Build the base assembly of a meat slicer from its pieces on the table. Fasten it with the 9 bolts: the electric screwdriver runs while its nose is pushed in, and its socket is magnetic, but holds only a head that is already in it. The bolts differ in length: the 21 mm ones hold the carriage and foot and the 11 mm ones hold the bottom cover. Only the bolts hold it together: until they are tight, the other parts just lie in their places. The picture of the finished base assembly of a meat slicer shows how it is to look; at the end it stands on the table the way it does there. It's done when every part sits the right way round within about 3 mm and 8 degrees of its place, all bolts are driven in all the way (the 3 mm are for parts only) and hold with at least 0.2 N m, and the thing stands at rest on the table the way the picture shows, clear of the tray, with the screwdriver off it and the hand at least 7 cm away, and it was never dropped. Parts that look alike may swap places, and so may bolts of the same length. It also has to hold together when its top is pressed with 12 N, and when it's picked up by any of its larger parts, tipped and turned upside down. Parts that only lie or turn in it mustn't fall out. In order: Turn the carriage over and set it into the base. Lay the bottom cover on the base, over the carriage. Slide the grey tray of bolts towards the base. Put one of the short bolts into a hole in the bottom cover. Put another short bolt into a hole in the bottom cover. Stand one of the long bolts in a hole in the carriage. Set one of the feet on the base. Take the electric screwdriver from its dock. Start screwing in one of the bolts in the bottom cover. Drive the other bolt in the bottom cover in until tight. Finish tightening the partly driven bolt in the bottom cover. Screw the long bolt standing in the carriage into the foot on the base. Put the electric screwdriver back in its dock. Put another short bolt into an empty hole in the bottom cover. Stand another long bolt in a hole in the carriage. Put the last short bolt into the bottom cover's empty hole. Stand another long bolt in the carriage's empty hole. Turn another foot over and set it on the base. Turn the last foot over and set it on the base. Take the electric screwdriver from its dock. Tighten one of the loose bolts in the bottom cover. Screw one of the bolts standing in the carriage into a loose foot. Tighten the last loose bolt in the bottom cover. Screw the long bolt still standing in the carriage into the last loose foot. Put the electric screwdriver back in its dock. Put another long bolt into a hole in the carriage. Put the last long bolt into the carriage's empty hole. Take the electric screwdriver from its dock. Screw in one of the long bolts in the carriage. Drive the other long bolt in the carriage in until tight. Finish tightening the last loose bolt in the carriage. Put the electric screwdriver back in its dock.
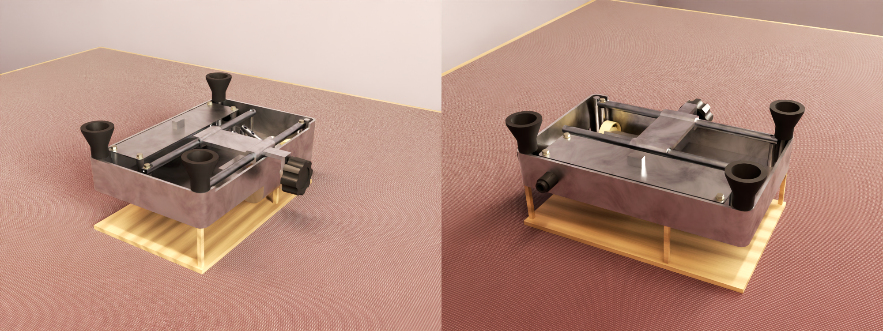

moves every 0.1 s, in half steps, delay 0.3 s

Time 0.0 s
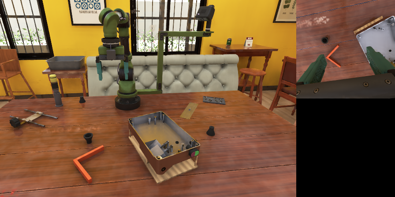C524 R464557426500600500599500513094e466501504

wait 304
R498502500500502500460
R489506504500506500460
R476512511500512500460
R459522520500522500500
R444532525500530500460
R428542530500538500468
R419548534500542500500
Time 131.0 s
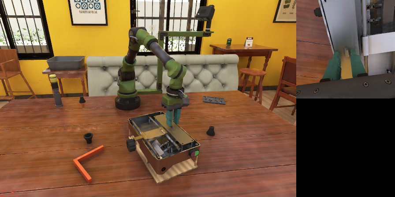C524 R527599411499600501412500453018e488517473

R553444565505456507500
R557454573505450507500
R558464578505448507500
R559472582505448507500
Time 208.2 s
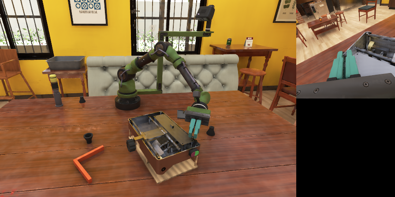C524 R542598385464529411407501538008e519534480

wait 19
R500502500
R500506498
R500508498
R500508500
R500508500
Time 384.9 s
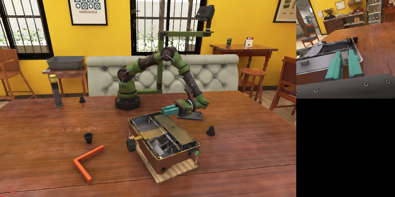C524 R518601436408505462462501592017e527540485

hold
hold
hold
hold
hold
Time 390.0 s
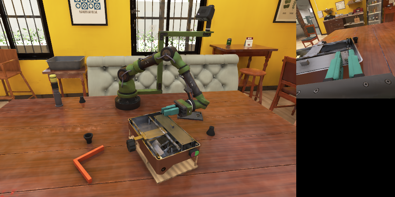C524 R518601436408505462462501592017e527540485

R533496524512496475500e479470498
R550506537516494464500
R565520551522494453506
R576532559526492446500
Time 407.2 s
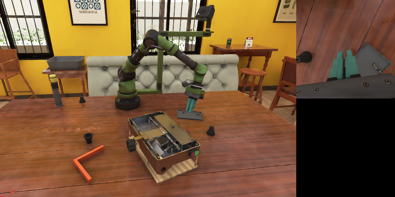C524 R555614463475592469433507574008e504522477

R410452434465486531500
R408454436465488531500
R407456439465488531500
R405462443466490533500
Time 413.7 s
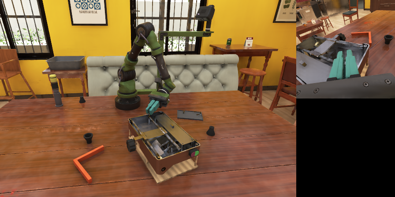C524 R501598429452526416413500550008e496513486

R498500498498500500500
R500500502487500507500
R503500506476500513500
R503500507474500513500
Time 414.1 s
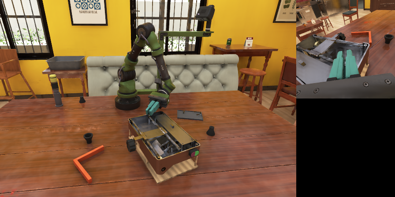C524 R501598429452526416413500550008e497513485

R503500506478500512500
R503500504487500507500
hold
hold
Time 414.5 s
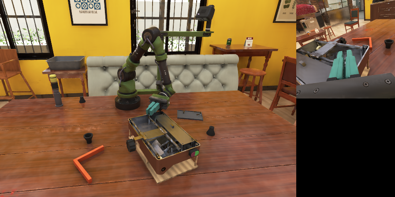C524 R501598430450510414414501550008e505519483

hold
hold
hold
hold
hold
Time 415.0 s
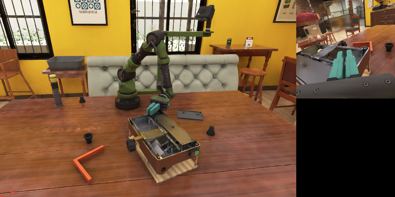C524 R502598431450504414414501550008e509521483

hold
hold
hold
hold
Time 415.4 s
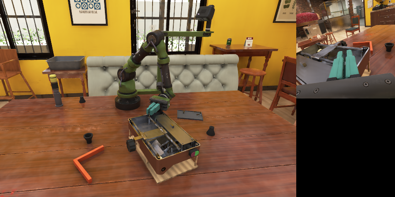C524 R502598431450504414414501550008e509521483

hold
hold
hold
hold
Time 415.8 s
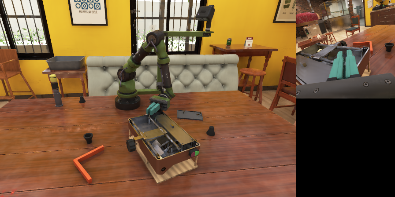C524 R502598431450504414413501550008e509521483

hold
hold
hold
hold
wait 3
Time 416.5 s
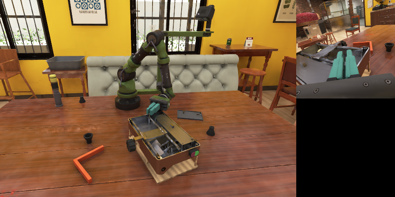C524 R502598431450504414413501550008e509521483

hold
hold
hold
hold
hold
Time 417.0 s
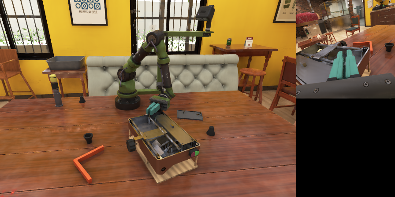C524 R502598431450504414413501550008e509521483

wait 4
R500502500
hold
R500504502498500502500
R500506502
R500508502498500500500
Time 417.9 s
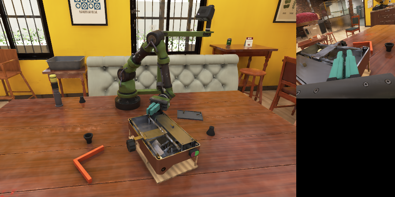C524 R502598431450504414413501550008e509521483

R500506502498500500500
hold
hold
hold
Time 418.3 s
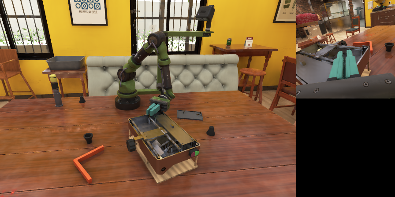C524 R502600431450502413413501550008e511523483

hold
hold
hold
hold
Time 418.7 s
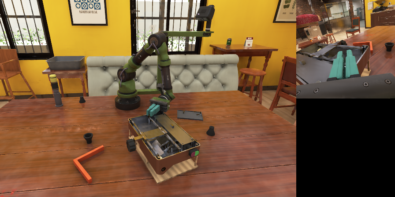C524 R502600431450502413413501550008e511524483

hold
hold
hold
hold
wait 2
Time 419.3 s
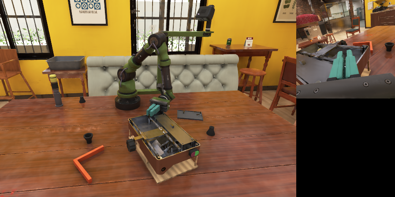C524 R502600431450502413413501550008e511524483

hold
hold
hold
hold
hold
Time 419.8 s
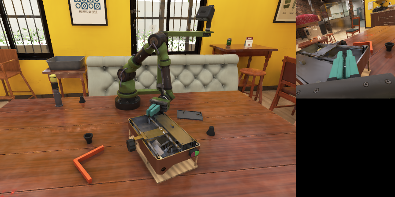C524 R502600431450502413413501550008e511524483

hold
hold
hold
hold
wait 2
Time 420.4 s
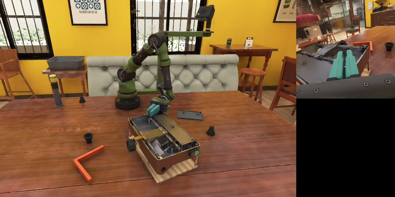C524 R502600431450502413413501550008e511524483

hold
hold
hold
hold
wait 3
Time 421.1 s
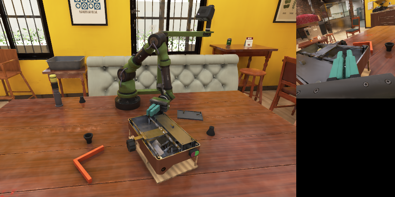C524 R502600431450502413413501550008e511524483

hold
hold
hold
hold
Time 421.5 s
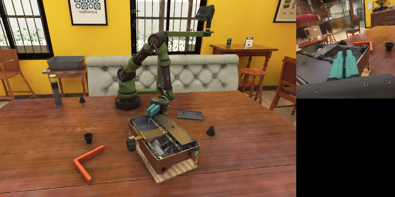C524 R502600431450502413413501550008e511524483

R500500500500500500514
R500500500500500500509
hold
hold
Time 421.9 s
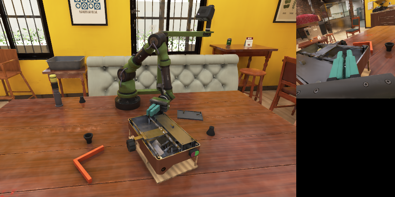C524 R502600431450502413413501550008e511524483

hold
hold
hold
hold
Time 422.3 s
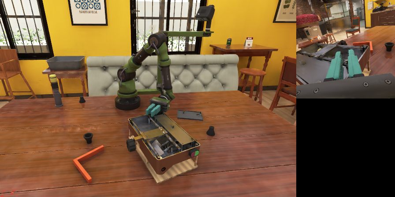C524 R502600431450502413413501550022e511524483

R500500500500500500505
hold
hold
hold
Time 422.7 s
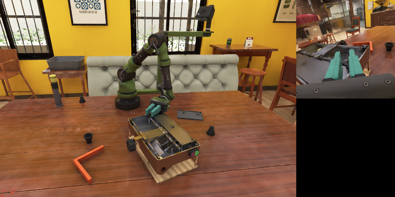C524 R502600431450502413413501550017e511524483

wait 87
R500496502
R500490502
R494482499502504500540
R483472497506512497540
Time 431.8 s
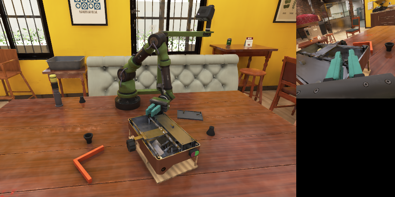C524 R502600431450502413413501550017e511524483

R464468493509526492540
R442472487514542487540
R425480480519556482538
R412490476522566477500e436480476
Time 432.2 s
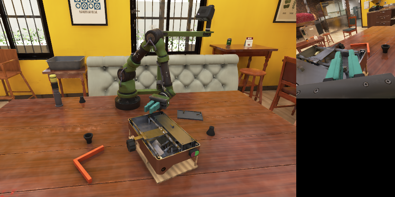C524 R499595431444505417417501556017e507520484

R408500475519570472500
R408508477514572469500
R412516478510572466500
R414522478505572464500
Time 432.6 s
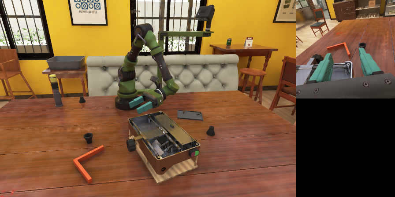C524 R481592426416526452450501587060e494514482

R416526477501572465500
R420532477496572466500
R424538474490570467500
R425546472486570468500e429540449
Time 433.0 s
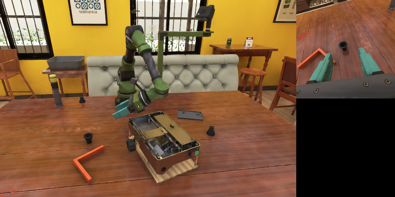C524 R462595422414552504505501600060e483515473

R431548470485566472500
R440548473483558477500
R453540478485544485500
R471528485488528490500
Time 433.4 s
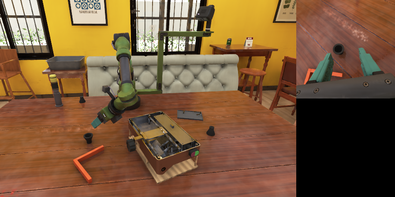C524 R445605416443572539557500582060e470523461

R484518491493516495500
hold
hold
hold
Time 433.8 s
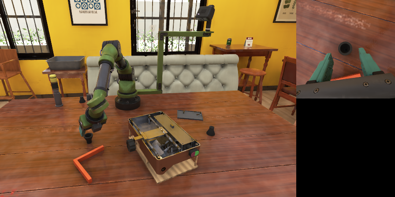C524 R436612412464581546579500561060e459530455

hold
hold
hold
hold
hold
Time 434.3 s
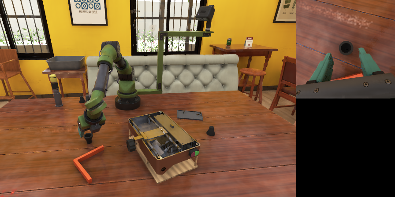C524 R436613411465582546580500560060e458531455

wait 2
R500502500
R497508505
R494516509
R489526516
R485534519
R485534519
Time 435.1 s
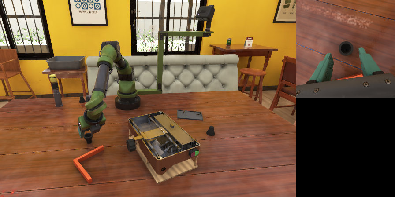C524 R435614412465581546580500560060e458531455

R487528517
R490518512
R495510507
hold
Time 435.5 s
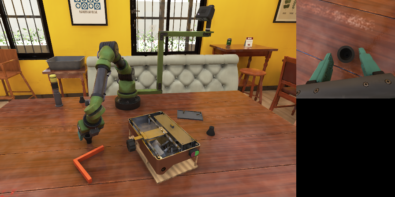C524 R432621416465581546580500561060e456531455

hold
R500500500500500498492
hold
hold
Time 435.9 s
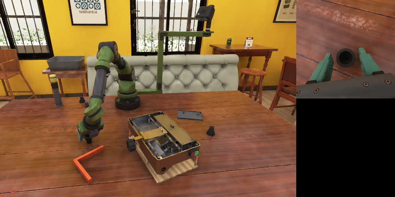C524 R431623418465581546580500561060e455531455

R500500500500500500492
hold
R500500500500500500492
hold
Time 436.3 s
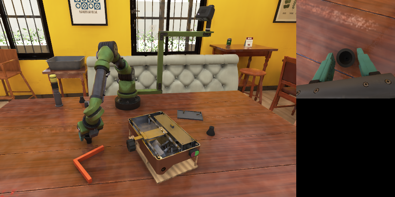C524 R431623418466582546580500561047e455531455

R500500498500500500492
hold
R500500500
hold
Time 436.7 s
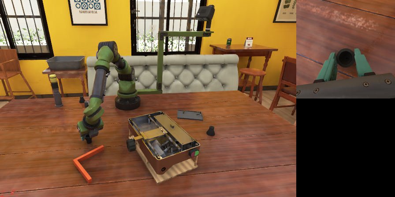C524 R431623418466582546580500560041e455531455

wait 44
R500496500
R500490500
R504480501500502502500
R513464504500504502500
R523448504500510500500
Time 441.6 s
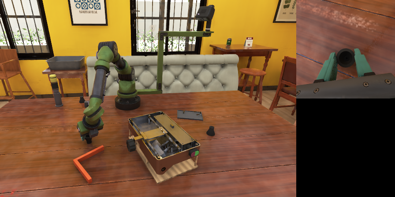C524 R431623418466582546580500560041e455531455

R536436505500516500500
R551430509500522500500
R566430514500528500500
R576436516500534500500
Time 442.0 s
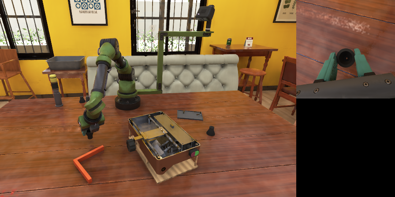C524 R434615418467582547582500557041e457528458

R585442516502538500500
R593452517502540500500
R599464516500540500500e514490510
R597476516500540500500
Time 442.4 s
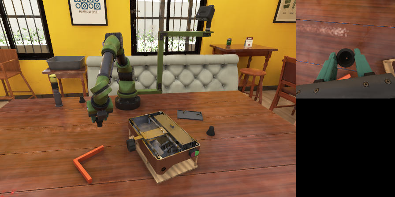C524 R448600421477582552592501539041e462522462

R586490514502536500500
R569500511502530500500
R548506507500520500500
R527506505500512498500
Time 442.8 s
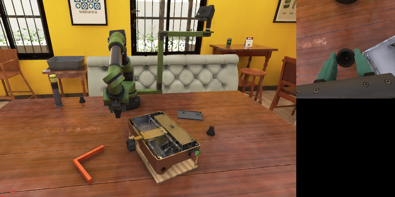C524 R469591424494582557600501509041e466519465

hold
hold
R500500500
hold
